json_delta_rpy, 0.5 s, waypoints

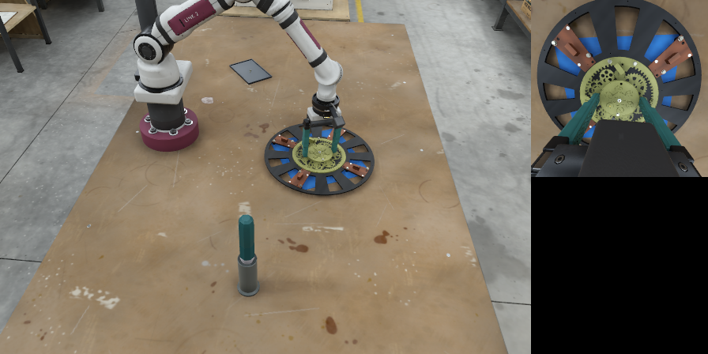R 447 -63 787, 0 0 -100, 95 32 0, 74. Camera 385 -996 1563, -7 72 -69, 100 10 0

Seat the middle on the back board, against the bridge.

{"arm": {"position": {"x": -2.0, "y": -0.2, "z": -2.0}, "rotation": {"roll": 0.0, "pitch": 0.0, "yaw": 1.3}, "grip": 0.80}}
